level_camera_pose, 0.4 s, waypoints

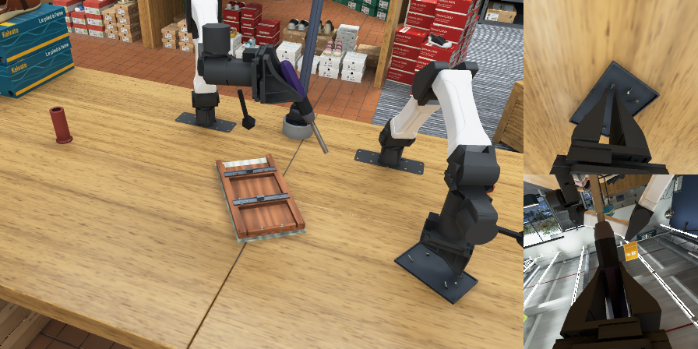R 90 407 847, 98 -6 -19, 19 -2 98, 27. L 445 700 639, 0 100 -1, -46 -1 -89, 11. Camera 725, 2 59 81, 100 -3 0
R522602462598494481519498598027 L611675410500600499454499411011

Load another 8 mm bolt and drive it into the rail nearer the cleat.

R522602462598494481519498598017 L611677410500600499454499411011
